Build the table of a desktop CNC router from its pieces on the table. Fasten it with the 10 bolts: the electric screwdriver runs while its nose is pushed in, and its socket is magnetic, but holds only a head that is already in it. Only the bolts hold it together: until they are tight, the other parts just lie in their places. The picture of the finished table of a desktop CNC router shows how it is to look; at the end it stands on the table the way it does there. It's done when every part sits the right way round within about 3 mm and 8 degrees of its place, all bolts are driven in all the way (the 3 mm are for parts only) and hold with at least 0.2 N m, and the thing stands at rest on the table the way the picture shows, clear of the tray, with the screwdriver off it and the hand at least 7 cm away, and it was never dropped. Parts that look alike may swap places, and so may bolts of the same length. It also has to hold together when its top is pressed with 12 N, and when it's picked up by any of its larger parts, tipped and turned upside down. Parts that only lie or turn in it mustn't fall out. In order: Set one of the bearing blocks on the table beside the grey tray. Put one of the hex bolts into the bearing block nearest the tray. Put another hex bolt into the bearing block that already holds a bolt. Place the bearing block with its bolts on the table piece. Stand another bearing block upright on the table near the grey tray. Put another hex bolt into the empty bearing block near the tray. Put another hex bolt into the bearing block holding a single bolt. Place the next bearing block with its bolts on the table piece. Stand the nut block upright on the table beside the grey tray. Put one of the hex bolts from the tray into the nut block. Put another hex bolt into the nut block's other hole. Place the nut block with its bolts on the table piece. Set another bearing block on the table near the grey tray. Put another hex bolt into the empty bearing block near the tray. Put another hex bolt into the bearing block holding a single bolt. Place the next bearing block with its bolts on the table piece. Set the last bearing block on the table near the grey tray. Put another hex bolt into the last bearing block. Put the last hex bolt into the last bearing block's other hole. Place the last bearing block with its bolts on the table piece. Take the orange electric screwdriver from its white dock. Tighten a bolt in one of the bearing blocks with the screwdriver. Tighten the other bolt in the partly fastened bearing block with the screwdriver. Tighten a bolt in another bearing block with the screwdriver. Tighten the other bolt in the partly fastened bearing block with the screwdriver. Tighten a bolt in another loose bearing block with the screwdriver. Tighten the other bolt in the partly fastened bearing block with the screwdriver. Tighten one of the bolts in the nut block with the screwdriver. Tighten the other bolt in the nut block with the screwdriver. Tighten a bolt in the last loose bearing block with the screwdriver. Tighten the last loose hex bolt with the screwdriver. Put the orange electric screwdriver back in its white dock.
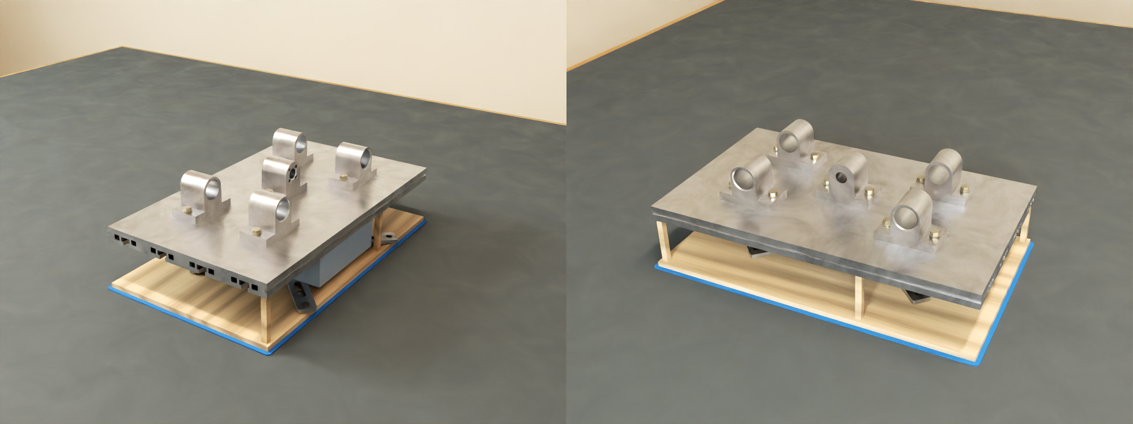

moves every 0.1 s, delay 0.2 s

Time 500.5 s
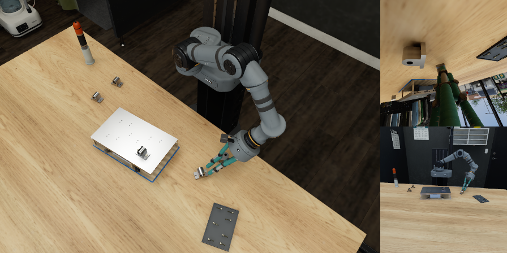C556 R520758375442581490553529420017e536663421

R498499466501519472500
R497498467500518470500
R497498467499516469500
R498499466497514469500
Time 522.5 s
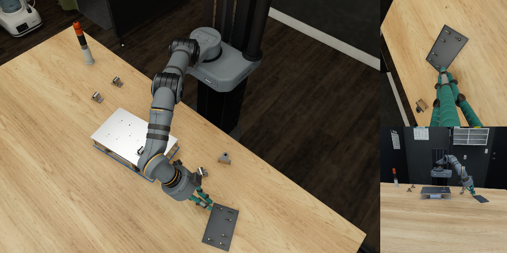C556 R512756345557581488443529423012e481676408

R492501517523522497500
R492500517524522497500
R493500517524521498500
R493500516524521499500
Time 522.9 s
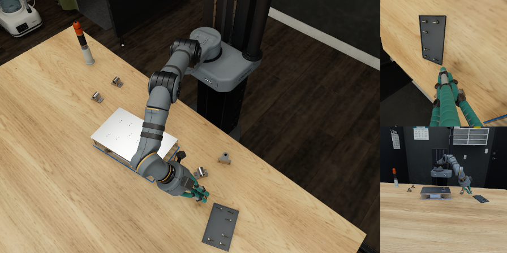C556 R509756352560580497425554461012e479676408

R493501517524522499500
R492501517524522499500
R492500518524521500500
R492500518524521501500
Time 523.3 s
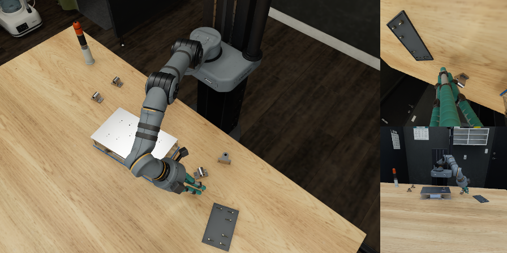C556 R506756360562578506422561509012e477677408

R492501519524521502500
R491502521525520502500
R491504523524519502500
R493508520519515502500
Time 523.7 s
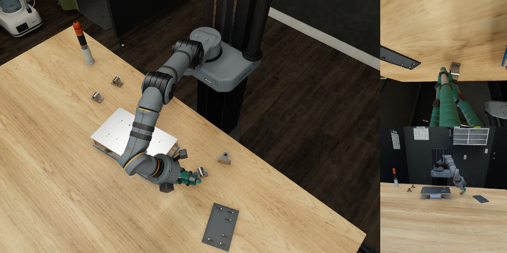C556 R503756367563576513429551549012e475677408

R497511513512509502500
R500510507506504501500
R502507502
hold
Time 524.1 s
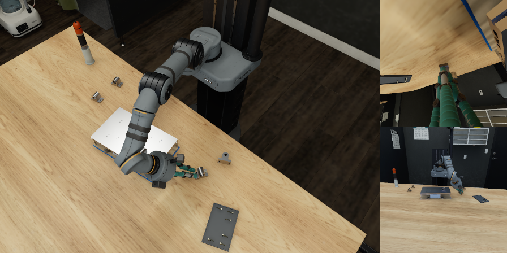C556 R501760374565574519441534573012e472678409

R500501500
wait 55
R501501501
R501502502
R501501502
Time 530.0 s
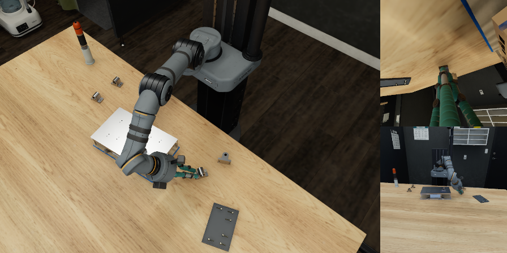C556 R501761375565574519440534573012e473678409

hold
R500500500
hold
hold
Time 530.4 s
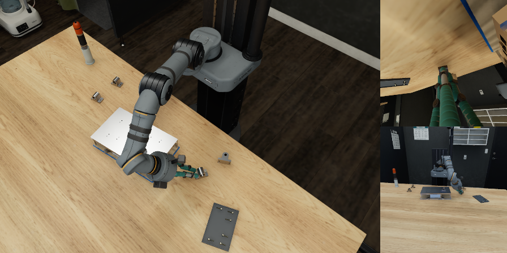C556 R501762375565574519440534573012e473678409

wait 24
R500502500
R500504500
R500505500
R500504500e499504502
hold
R500500500
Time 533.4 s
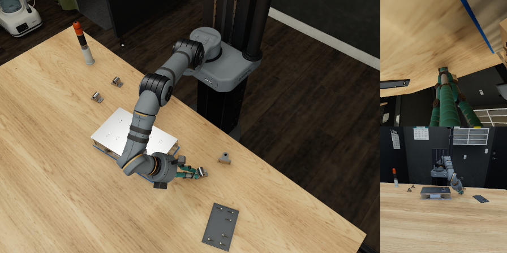C556 R501763375565574519440534573012e472680409

hold
hold
hold
hold
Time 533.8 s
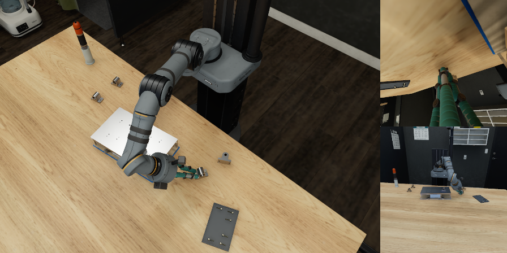C556 R501763375565574519440534573012e472680409

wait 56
R500500500500500500505
R500499500
hold
R500499500
R500498500
